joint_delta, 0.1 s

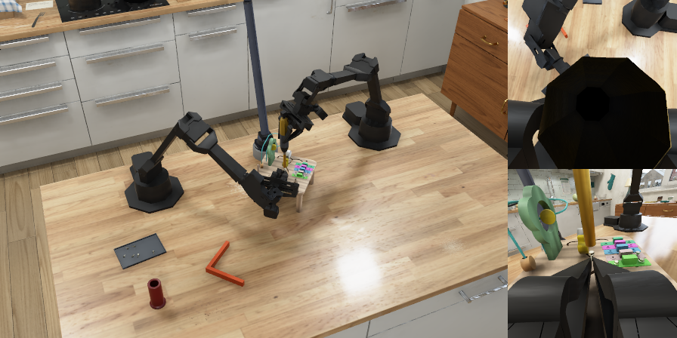R joints 39 35 91 74 90 54, 271 -43 116, -73 65 -23, 67 74 -2, 2. L joints 64 25 50 11 79 -21, 272 -49 271, 2 -47 -88, -100 -7 2, 28. Camera 1589 -671 1310, -73 28 -63, 37 93 -1

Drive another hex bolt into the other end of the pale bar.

R500500500500500500498 L500501499504501493495
